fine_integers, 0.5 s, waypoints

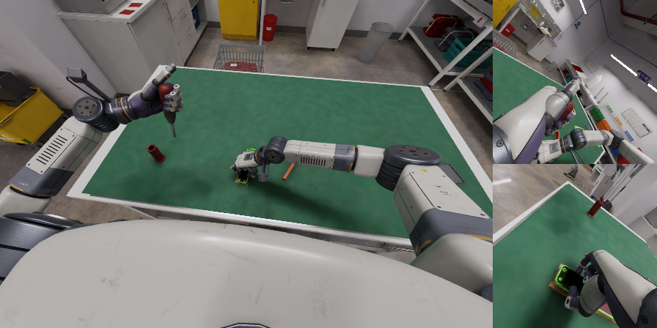R 427 67 18, -6 1 -100, 14 99 0, 13, tips 17 28 106, 18 66 107, 7 45 63, -10 43 56, -22 42 51. L 446 223 369, -16 -99 0, -99 16 0, 0, tips 65 -96 79, 21 -37 78, 5 -32 71, -11 -28 63, -28 -41 74. Base. Head 9 60. Camera 116 10 656, 49 7 -87, 15 -99 0
42668,6653,1815,-2195,-30707,-123,1277,1706,2793,10647,1772,6636,10726,664,4503,6310,-980,4264,5568,-2202,4185,5093,44585,22346,36942,10881,-12829,10912,0,6528,-9589,7904,2131,-3719,7780,501,-3212,7083,-1091,-2779,6285,-2791,-4097,7394,0,0,0,1507,10469

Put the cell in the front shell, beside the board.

42570,6639,1815,-2198,-30709,-134,2096,1608,2111,10747,1669,7238,10742,664,4403,6510,-980,4164,5768,-2202,4085,5193,44547,22328,37000,10922,-12880,10887,0,6421,-9590,7989,2122,-3802,7383,502,-3333,6618,-1113,-2841,6081,-2794,-4157,7191,-4,-19,0,1483,10463
